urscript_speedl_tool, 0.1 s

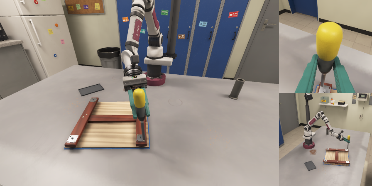R 0 266 311, 17 48 -86, -99 7 -16, 29. Camera 434, -1 52 85, 100 2 0

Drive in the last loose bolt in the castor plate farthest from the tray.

speedl(in_tool([-0.012, 0.001, 0.002, 0.00, 0.00, 0.00]), a=5)
rq_move(255)
